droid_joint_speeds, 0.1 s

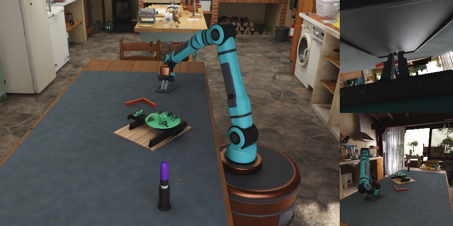R joints 48 17 108 38 94 -141, 556 -340 19, 11 79 -60, -99 14 0, 9. Base. Camera 379 1782 846, 6 -90 -43, -100 -7 1

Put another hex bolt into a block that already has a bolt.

[0.00, 0.00, 0.00, 0.00, 0.00, 0.00, 0.91, 0.000, 0.000, 0.00]
